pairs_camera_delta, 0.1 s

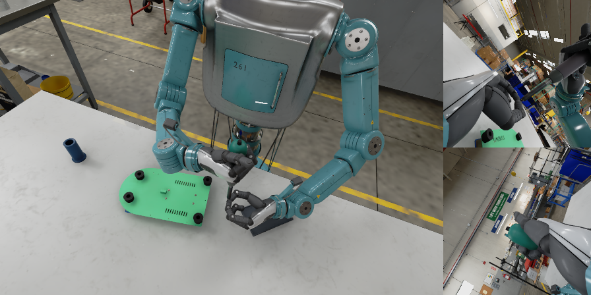R 82 -4 468, 88 -47 -8, 34 74 -58, 0, tips 64 96 78, 21 31 76, 5 29 62. L 10 134 607, -89 -46 3, 37 -67 64, 0, tips 18 -39 106, 19 -51 108, 7 -44 71. Base. Camera 1490, 7 -63 -77

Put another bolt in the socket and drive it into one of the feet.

R: position x=+0 y=-1 z=+0 rotation rx=-0.1 ry=-0.2 rz=+0.2 thumb thumb_x=+0 thumb_y=+0 thumb_z=+2 index index_x=+1 index_y=+2 index_z=-11 middle middle_x=+1 middle_y=+5 middle_z=-5 | L: position x=+0 y=-1 z=+0 thumb thumb_x=+0 thumb_y=-1 thumb_z=-1 index index_x=+0 index_y=+1 index_z=+0 middle middle_x=+0 middle_y=+0 middle_z=+0
